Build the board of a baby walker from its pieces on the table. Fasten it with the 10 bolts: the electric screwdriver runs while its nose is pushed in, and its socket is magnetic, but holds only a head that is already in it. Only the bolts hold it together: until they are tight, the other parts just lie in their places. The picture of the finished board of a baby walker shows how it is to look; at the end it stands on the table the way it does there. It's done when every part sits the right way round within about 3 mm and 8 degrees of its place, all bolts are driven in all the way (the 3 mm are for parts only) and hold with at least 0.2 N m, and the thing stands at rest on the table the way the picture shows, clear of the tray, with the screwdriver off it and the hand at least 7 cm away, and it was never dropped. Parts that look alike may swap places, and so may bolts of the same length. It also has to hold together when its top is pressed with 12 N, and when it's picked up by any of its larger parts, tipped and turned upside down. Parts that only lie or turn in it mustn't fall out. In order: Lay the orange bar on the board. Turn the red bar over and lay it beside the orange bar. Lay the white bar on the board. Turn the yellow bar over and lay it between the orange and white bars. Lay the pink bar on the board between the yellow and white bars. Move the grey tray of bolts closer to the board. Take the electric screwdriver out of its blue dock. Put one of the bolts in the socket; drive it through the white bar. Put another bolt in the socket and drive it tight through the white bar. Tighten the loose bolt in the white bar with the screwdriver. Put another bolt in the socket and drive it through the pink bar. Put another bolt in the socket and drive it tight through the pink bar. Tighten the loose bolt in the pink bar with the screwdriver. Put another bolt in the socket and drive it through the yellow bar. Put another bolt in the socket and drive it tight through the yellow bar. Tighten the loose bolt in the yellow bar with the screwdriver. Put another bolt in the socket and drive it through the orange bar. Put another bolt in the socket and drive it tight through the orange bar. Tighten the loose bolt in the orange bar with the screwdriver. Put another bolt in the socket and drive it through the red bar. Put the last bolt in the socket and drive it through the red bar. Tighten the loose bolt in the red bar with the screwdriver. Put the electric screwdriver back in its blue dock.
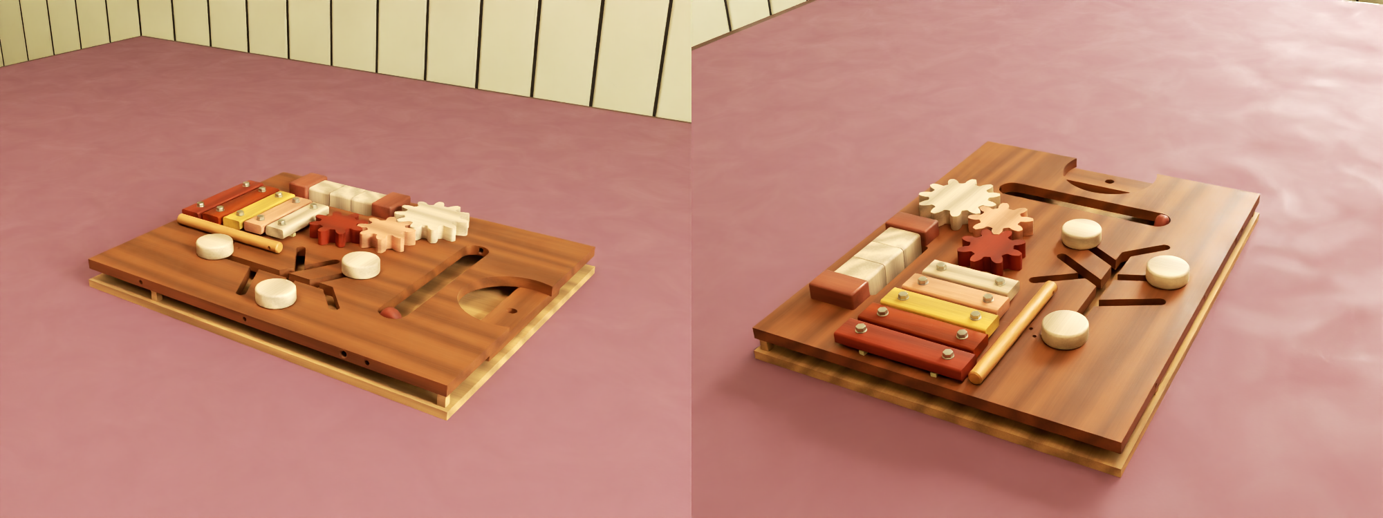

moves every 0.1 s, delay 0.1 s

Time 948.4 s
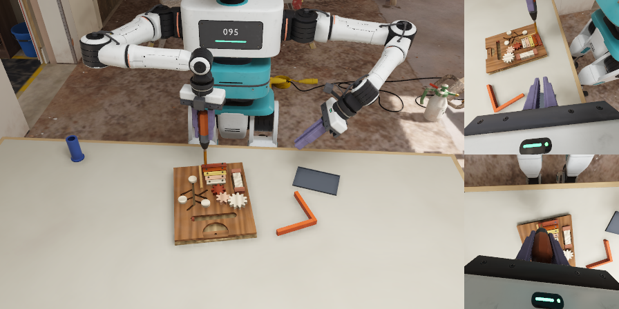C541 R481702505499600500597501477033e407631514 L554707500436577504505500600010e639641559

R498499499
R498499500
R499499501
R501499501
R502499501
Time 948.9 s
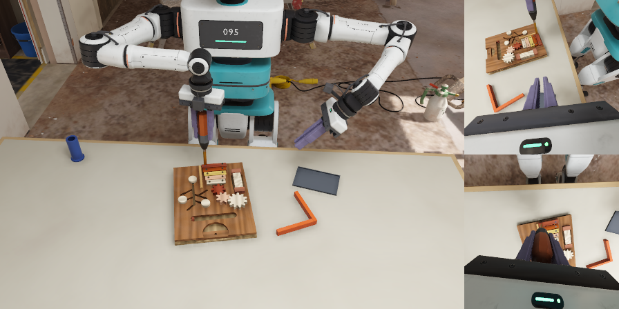C541 R480702505500600500597500477033e406631515 L554707500436577504505500600010e639641560

R501500500
R500500499
R499500499
hold
R499500500
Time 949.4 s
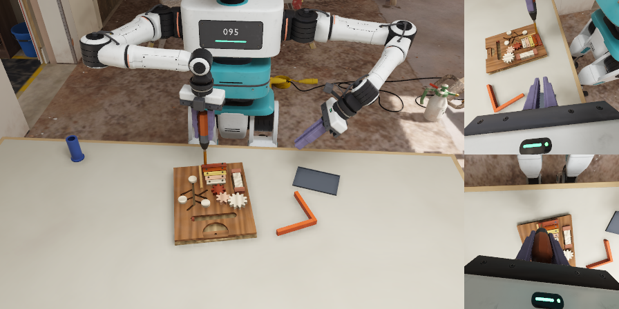C541 R480702505500600500597500477033e406631515 L554707500436577504505500600010e639641560

R499500500
hold
R500500500
hold
hold
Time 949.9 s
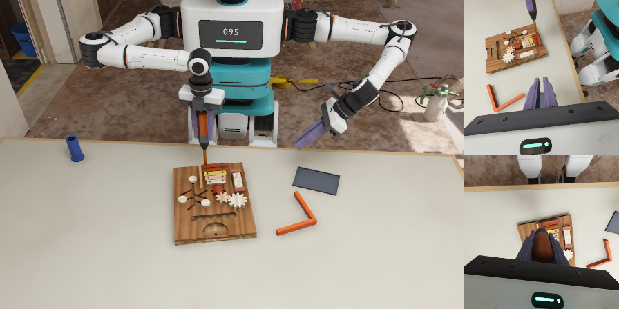C541 R480702505500600500597500477033e406631515 L554707500436577504505500600010e639641559

hold
hold
hold
hold
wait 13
R500501500
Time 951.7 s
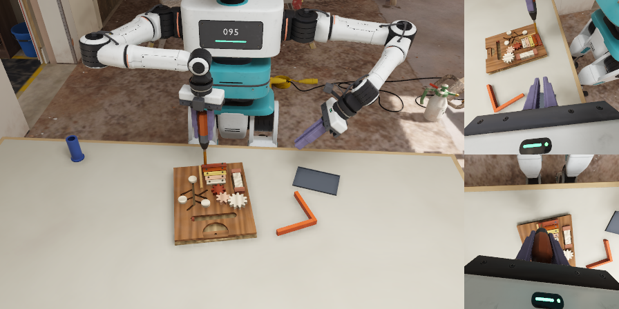C541 R480702505500600500597500477033e406631515 L554707500436577504505500600010e639641560

R500502500
R500503500
R500504500
hold
R500503500
hold
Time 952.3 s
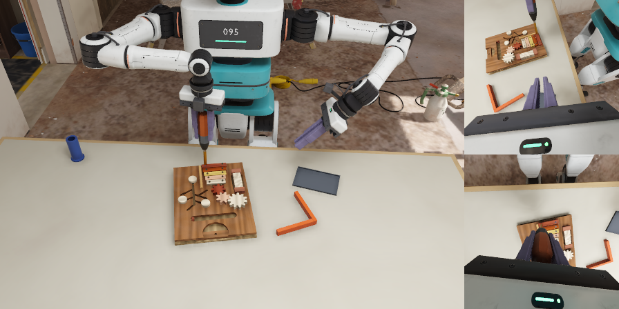C541 R480703505500600500597500477033e406631514 L554706500436577504505500600010e639641559

hold
L500500500
R500503500
hold
R500503501
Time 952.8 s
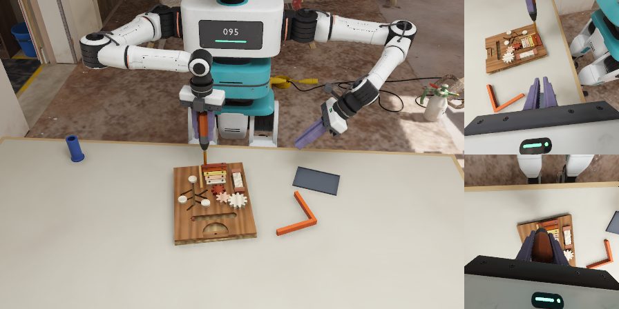C541 R480703505500600500597500477033e406632514 L554707500436577504505500600010e639641560

hold
R500503500
hold
R500504500
hold
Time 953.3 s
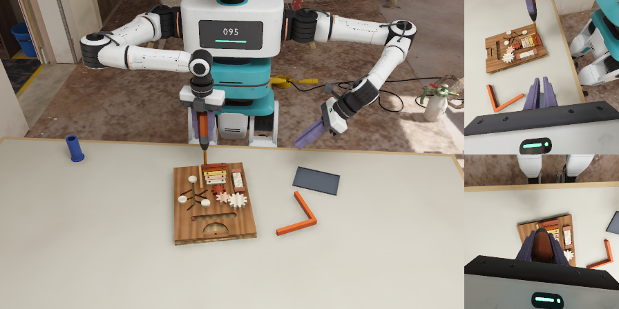C541 R480703505500600500597500477033e406632514 L554707500436577504505500600010e639641560

hold
R499503500
hold
hold
hold
